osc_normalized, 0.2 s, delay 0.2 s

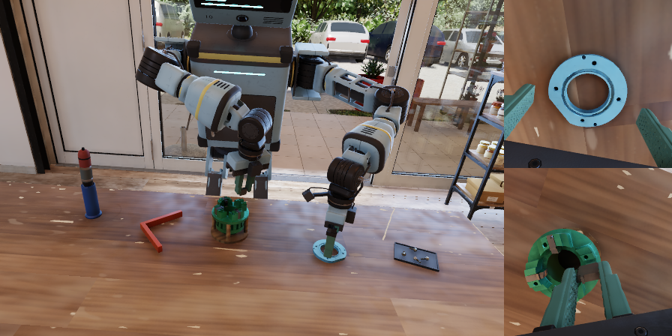R 460 41 143, -18 -11 -98, -55 84 1, 24. L 544 296 43, -1 0 -100, -94 35 0, 110. Base. Camera 1282 64 609, -90 0 -44, -3 100 5

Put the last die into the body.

[0.002, 0.002, -0.016, -0.004, 0.002, 0.005, 1.00, 0.000, 0.000, 0.000, 0.000, 0.000, 0.000, -1.00, 0.000, 0.000, 0.000]
